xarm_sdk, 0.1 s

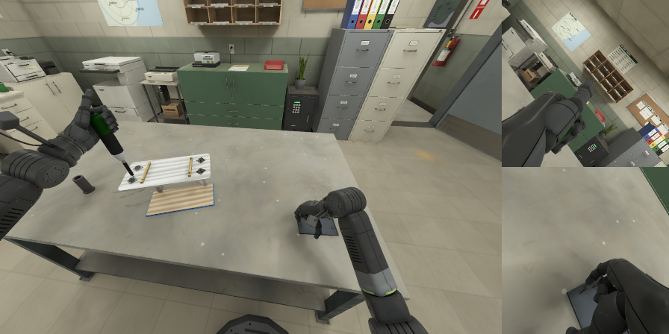R 448 -147 807, -16 -13 -98, 77 60 -20, 48, tips 15 4 123, 15 89 124, 6 44 75, -10 40 66, -21 39 59. L 523 451 1182, 74 -67 7, -66 -74 -13, 0, tips 65 -95 80, 22 -41 77, 5 -39 77, -11 -36 75, -29 -44 76. Base. Head 7 38. Camera 103 14 1377, 75 10 -65, 13 -99 0
right.set_servo_cartesian([447.8, -147.0, 806.7, -168.2, 0.3, 128.0])
right.set_gripper_position(421)
right.move_thumb(15.5, 4.0, 123.3)
right.move_index(15.1, 89.5, 123.6)
right.move_middle(6.3, 43.6, 74.5)
right.move_ring(-9.7, 40.1, 66.0)
right.move_little(-21.3, 38.8, 59.4)
left.set_servo_cartesian([523.1, 450.8, 1181.8, -60.8, -81.7, -161.2])
left.set_gripper_position(0)
left.move_thumb(64.9, -95.2, 79.7)
left.move_index(21.6, -41.3, 77.1)
left.move_middle(4.6, -39.3, 76.9)
left.move_ring(-10.8, -35.6, 75.3)
left.move_little(-28.6, -43.8, 75.8)
base.move(0.0, 0.0, 0.0)
head.move(7.4, 37.7)

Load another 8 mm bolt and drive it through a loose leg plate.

right.set_servo_cartesian([447.7, -147.1, 806.7, -168.2, 0.3, 128.0])
right.move_thumb(15.2, 4.6, 122.7)
right.move_middle(6.3, 43.1, 74.2)
right.move_ring(-9.7, 39.8, 65.8)
right.move_little(-21.1, 39.0, 59.5)
left.set_servo_cartesian([523.2, 449.9, 1179.3, -63.9, -81.8, -158.1])
left.set_gripper_position(5)
left.move_thumb(64.0, -95.7, 79.8)
left.move_index(21.6, -41.8, 72.6)
left.move_middle(4.7, -40.6, 71.3)
left.move_ring(-11.0, -36.5, 71.1)
left.move_little(-28.6, -43.3, 74.1)
